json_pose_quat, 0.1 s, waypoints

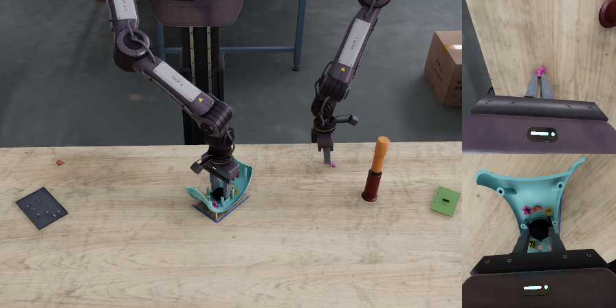R 450 71 49, 0 0 -100, -68 -73 0, 39. L 287 420 25, 7 17 -98, 98 -18 4, 6. Base. Camera 1567 87 1176, -75 1 -66, 1 100 0
{"right": {"position": [0.450, 0.071, 0.049], "rotation": [0.002, -0.931, 0.365, -0.001], "gripper": 0.039}, "left": {"position": [0.287, 0.420, 0.025], "rotation": [0.042, -0.765, -0.638, -0.079], "gripper": 0.006}, "base": [0.000, 0.000, 0.000]}

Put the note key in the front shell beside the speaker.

{"right": {"position": [0.450, 0.071, 0.064], "rotation": [0.005, -0.930, 0.367, 0.001]}, "left": {"position": [0.287, 0.420, 0.045], "rotation": [0.042, -0.764, -0.638, -0.080], "gripper": 0.000}, "base": [0.000, 0.001, -0.001]}
